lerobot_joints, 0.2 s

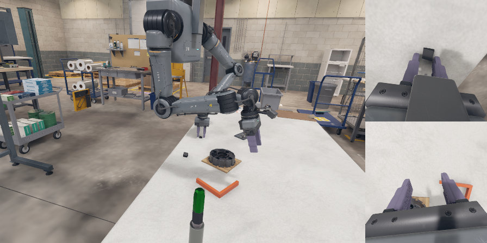R joints 0 -1 2 109 -33 -92 -143, 475 -207 187, 30 0 -95, -10 -99 -3, 60. L joints 44 37 -124 113 -36 -55 75, 111 164 12, 0 0 -100, -97 -26 0, 30. Torso joints 558. Base. Camera 508 -1004 549, -39 85 -34, 90 43 4
{"right_j1.pos": 0.0, "right_j2.pos": -1.4, "right_j3.pos": 1.6, "right_j4.pos": 108.9, "right_j5.pos": -33.1, "right_j6.pos": -91.6, "right_j7.pos": -143.1, "right_grip.pos": 64, "left_j1.pos": 43.7, "left_j2.pos": 36.5, "left_j3.pos": -123.7, "left_j4.pos": 112.8, "left_j5.pos": -36.4, "left_j6.pos": -55.4, "left_j7.pos": 74.6, "left_grip.pos": 31, "t1.pos": 557.9, "forward.pos": 0.0, "left.pos": 0.0, "turn_left.pos": 0.0}

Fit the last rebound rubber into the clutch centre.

{"right_j1.pos": 0.0, "right_j2.pos": -1.5, "right_j3.pos": 1.6, "right_j4.pos": 108.9, "right_j5.pos": -33.1, "right_j6.pos": -91.6, "right_j7.pos": -143.1, "right_grip.pos": 64, "left_j1.pos": 43.8, "left_j2.pos": 36.7, "left_j3.pos": -123.6, "left_j4.pos": 113.0, "left_j5.pos": -36.6, "left_j6.pos": -55.4, "left_j7.pos": 74.7, "left_grip.pos": 12, "t1.pos": 557.9, "forward.pos": 0.0, "left.pos": 0.0, "turn_left.pos": 0.0}
